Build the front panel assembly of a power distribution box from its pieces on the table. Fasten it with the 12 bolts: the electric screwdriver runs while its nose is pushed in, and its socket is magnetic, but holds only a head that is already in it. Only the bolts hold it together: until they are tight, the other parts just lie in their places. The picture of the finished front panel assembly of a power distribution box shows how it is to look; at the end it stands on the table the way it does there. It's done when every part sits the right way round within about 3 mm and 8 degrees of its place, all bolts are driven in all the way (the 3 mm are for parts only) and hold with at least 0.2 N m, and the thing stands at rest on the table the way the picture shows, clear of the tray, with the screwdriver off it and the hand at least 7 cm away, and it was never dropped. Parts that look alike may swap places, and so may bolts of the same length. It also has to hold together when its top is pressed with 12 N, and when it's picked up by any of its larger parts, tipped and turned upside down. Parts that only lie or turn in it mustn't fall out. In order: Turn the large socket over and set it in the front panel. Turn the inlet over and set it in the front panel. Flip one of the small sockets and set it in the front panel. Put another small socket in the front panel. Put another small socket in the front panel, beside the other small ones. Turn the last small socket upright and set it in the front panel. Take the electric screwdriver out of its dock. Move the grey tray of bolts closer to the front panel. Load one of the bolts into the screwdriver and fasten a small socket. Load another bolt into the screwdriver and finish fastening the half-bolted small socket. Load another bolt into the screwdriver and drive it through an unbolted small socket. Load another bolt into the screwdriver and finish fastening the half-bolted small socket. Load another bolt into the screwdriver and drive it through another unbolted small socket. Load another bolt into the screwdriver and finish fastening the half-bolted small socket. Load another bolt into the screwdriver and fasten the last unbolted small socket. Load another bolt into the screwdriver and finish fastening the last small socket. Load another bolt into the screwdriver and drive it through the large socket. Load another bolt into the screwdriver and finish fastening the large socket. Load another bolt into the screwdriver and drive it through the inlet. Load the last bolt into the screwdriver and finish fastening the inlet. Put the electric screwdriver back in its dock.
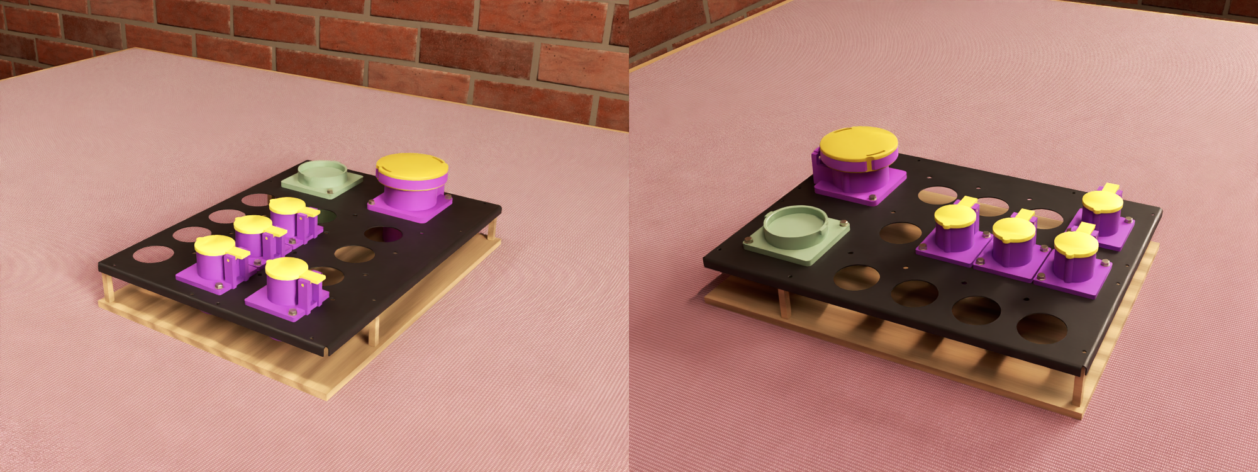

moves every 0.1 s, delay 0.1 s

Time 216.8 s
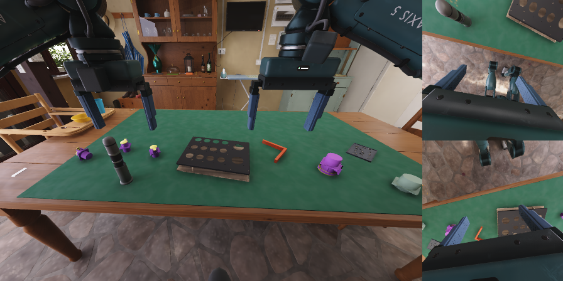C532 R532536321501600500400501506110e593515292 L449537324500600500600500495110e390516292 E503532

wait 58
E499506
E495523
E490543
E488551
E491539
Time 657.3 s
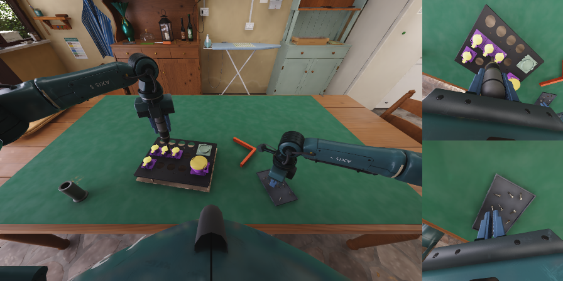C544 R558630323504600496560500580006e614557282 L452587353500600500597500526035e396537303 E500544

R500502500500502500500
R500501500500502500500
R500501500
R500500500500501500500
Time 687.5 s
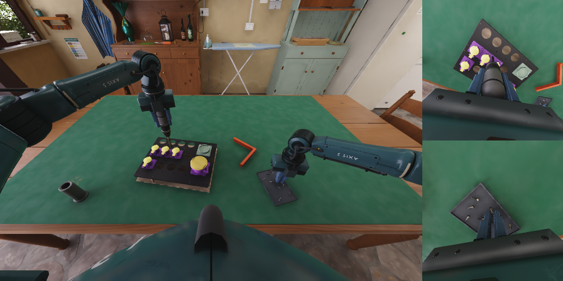C544 R567634328500600494598499479008e616556279 L451587363500600501597499525035e402541306 E500544

R500502500
R500502500
R500502500
R500502500
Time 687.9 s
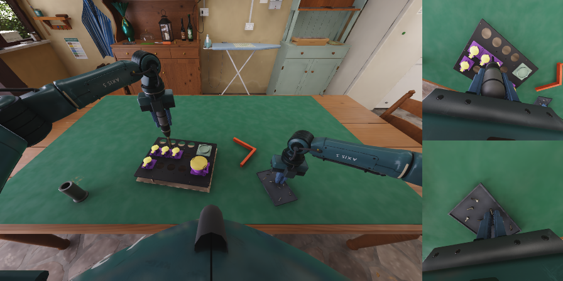C544 R567635328500600494598499479008e616557279 L451587363500600501597499525035e402541306 E500544

R500502500
hold
R500500500
hold
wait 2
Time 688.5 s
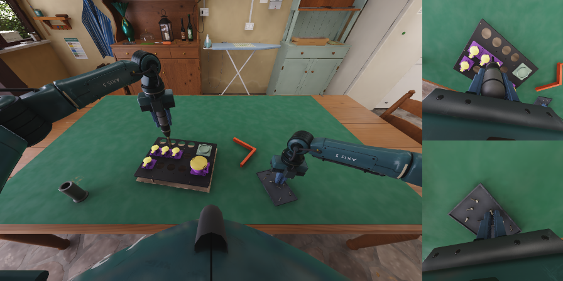C544 R567635328500600494598499479008e616557279 L451587363500600501597499525035e402541306 E500544

hold
hold
R500500499500500500492
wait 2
R500500500
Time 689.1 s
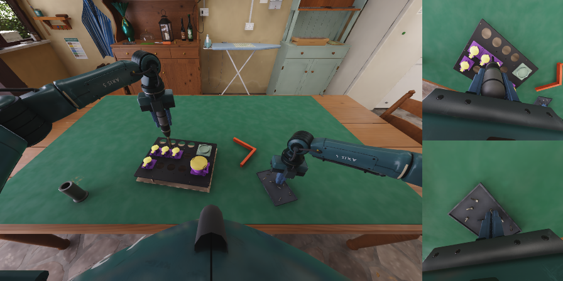C544 R567635328500600494598499479002e616557279 L451587363500600501597499525035e402541306 E500544

hold
hold
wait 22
L500501500
L499502500
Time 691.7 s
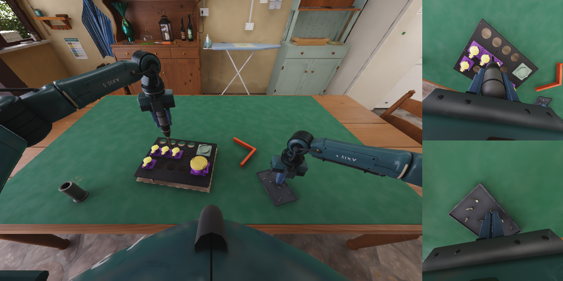C544 R567635328500600494598499479002e616557279 L451587363500600501597499525035e402541306 E500544

L500503500
L500502500
L501501499
L500501499
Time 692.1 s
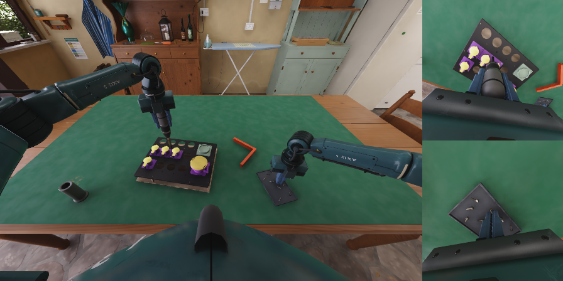C544 R567635328500600494598499479002e616557279 L450589363500600501597499525035e402542306 E500544

L500501500
L500501500
L500501500
L500501500
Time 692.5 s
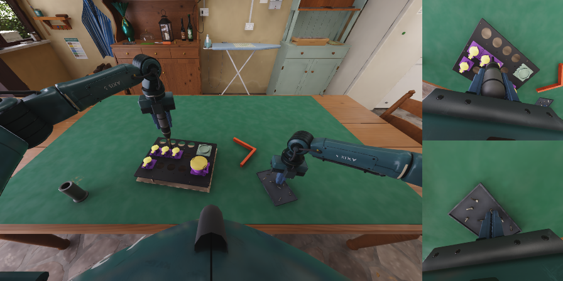C544 R567635328500600494598499479002e616557279 L451590363500600501597499525035e402543306 E500544

L500501500
L500501500
L500502499
hold
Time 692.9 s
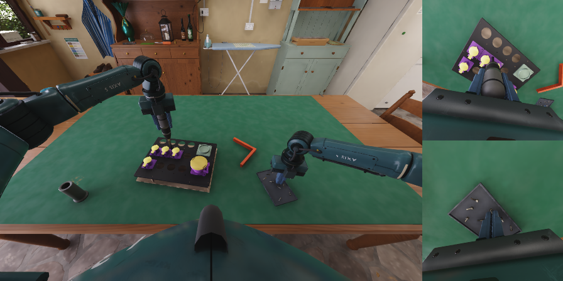C544 R567635328500600494598499479002e616557279 L450591363501600501597499525035e401543306 E500544

L500501500
L500501501
L500499500
hold
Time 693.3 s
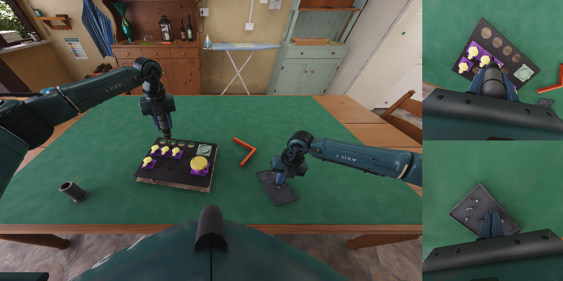C544 R567635328500600494598499479002e616557279 L450591363501600500597499525035e402543306 E500544

hold
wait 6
L500501500
L500503500
L501505501
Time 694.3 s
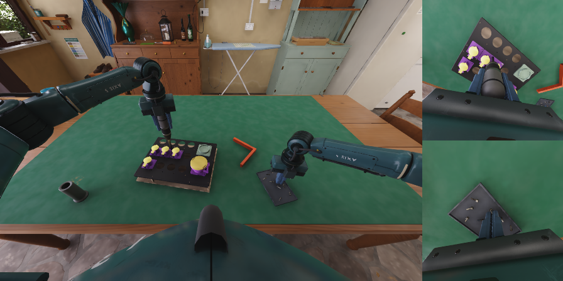C544 R567635328500600494598499479002e616557280 L450591363501600501597499525035e401543306 E500544

L501506501
L500506500
L500505500
hold
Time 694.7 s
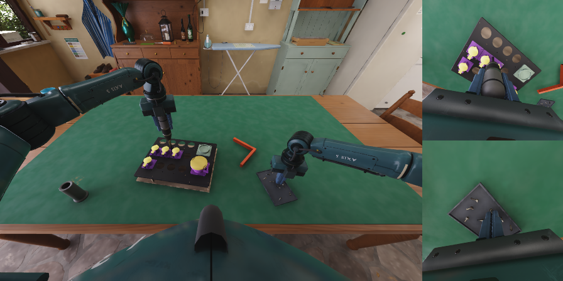C544 R567635328500600494598499479002e616557280 L451592363500600501597500525035e402544307 E500544

hold
hold
L500505500
hold
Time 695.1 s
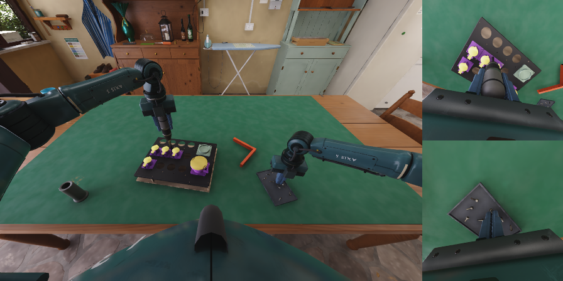C544 R567635328500600494598499479002e616557280 L451592363500600500597500525035e402544307 E500544

hold
hold
L500505500
hold
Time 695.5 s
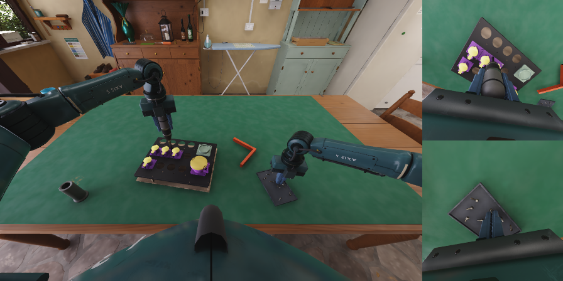C544 R567635328500600494598499479002e616557280 L451592363500600501597500525035e402544307 E500544

hold
L500505501
hold
hold
